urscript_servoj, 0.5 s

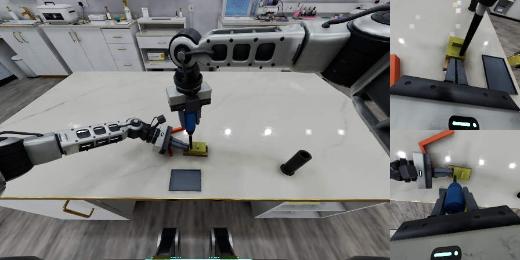R joints 100 11 -96 90 -80 86 -120, 419 16 947, 0 0 -100, 31 -95 0, 37. L joints 59 42 -89 85 -42 43 -91, 433 43 789, -6 -87 -48, -100 7 -1, 2. Torso joints 369. Base. Head 0 48. Camera 117 0 1241, 67 0 -74, 0 -100 0
servoj([1.7482, 0.1990, -1.6814, 1.5780, -1.3960, 1.4953, -2.0920]) # right
rq_move(168) # right
servoj([1.0274, 0.7327, -1.5568, 1.4833, -0.7387, 0.7451, -1.5946]) # left
rq_move(249) # left
set_torso([0.369])
set_base([0.000, 0.000, 0.0000])
set_head([-0.0007, 0.8369])

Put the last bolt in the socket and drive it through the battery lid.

servoj([1.7407, 0.1984, -1.6867, 1.5774, -1.4010, 1.4890, -2.0922]) # right
rq_move(192) # right
servoj([1.0270, 0.7270, -1.5687, 1.4741, -0.7500, 0.7434, -1.5897]) # left
rq_move(241) # left
set_base([0.000, 0.000, 0.0001])
set_head([-0.0007, 0.8354])
